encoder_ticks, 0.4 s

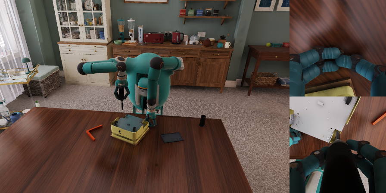R joints 88 66 -57 129 -77 99 -11, 328 -167 275, -2 -2 -100, 9 -100 2, 22, tips 0 -20 146, 12 21 146, -12 17 147. L joints 128 0 -147 116 50 -8 30, 284 48 -1, 0 0 -100, 67 74 0, 0, tips 0 6 129, 12 -5 130, -12 -5 130. Torso joints 480. Base. Camera 1551 108 922, -89 -8 -46, -9 100 1
3044,2797,1403,3517,1177,3169,1922,22,0,-20,146,12,21,146,-12,17,147,3506,2044,376,3368,2622,1957,2384,0,0,6,129,12,-5,130,-12,-5,130,480,0,0,2048

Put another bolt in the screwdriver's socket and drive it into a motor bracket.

3046,2797,1405,3518,1180,3170,1923,6,0,11,130,12,-7,132,-12,-4,138,3521,2053,382,3381,2640,1958,2367,0,0,4,128,12,-4,129,-12,-4,129,480,0,0,2048
